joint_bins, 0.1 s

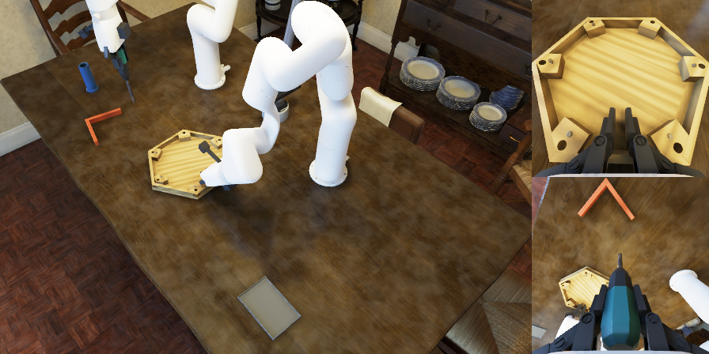R joints 6 -23 0 130 1 75 59, 411 -288 287, -3 2 -100, -80 -59 1, 33. L joints 39 10 -19 150 97 46 -153, 380 98 36, 6 -74 -67, -100 -8 0, 13. Camera 828 886 1084, -42 -48 -77, -75 66 0

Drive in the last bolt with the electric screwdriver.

127 129 127 127 128 128 127 58 128 128 128 128 128 128 128 37
